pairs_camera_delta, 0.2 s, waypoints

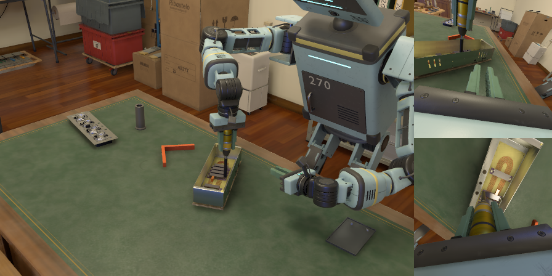R 67 28 1542, -1 89 45, -94 14 -30, 32. L 228 108 1481, -57 -24 79, 82 -26 51, 12. Base. Camera 918, 2 -88 -48

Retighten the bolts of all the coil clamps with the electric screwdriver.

R: position x=+3 y=-12 z=+2 rotation rx=+0.0 ry=-0.1 rz=+0.2 grip=-32 | L: position x=+0 y=+0 z=+0 rotation rx=-0.3 ry=-0.1 rz=+0.5 | base forward=+0 left=+0 turn_left=+0.0
